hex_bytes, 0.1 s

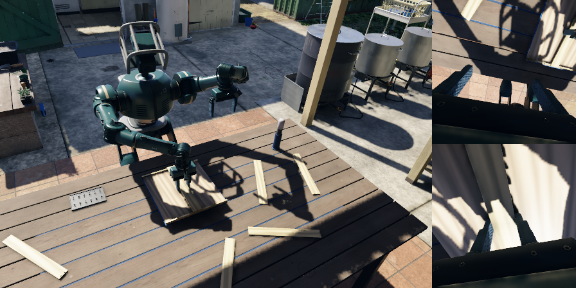R -90 1055 1033, 0 100 -1, -88 0 -48, 40. L 80 786 1272, 0 100 0, -87 0 -49, 110. Base. Camera 1104, 4 61 79, 100 -6 0

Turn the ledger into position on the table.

80180081F800800800B9B800800800800800800000800800800
